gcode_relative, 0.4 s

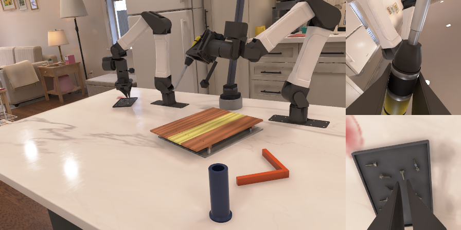R 96 -545 31, 0 -1 -100, -55 83 -1, 10. L 195 -55 260, -26 -96 10, 79 -15 60, 32. Camera 1110 585 411, -73 -60 -32, -61 79 -10

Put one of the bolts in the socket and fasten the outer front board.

T1 G91 G1 X-0.2 Y0.7 Z-5.3 A-0.2 B-0.1 C-0.1 S10.0
T2 G91 G1 X0.0 Y0.0 Z0.0 A0.0 B0.0 C0.0 S26.5
